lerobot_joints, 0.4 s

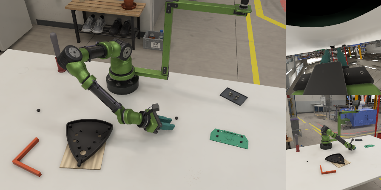R joints 26 66 55 117 6 39 50, 242 289 26, -44 76 -48, -87 -50 0, 26. Camera 1006 356 878, -72 -18 -67, -24 97 0
{"j1.pos": 26.2, "j2.pos": 66.2, "j3.pos": 55.4, "j4.pos": 117.4, "j5.pos": 5.9, "j6.pos": 39.3, "j7.pos": 49.6, "grip.pos": 28}

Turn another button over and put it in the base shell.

{"j1.pos": 25.9, "j2.pos": 67.0, "j3.pos": 54.9, "j4.pos": 117.1, "j5.pos": 5.8, "j6.pos": 39.0, "j7.pos": 49.3, "grip.pos": 0}
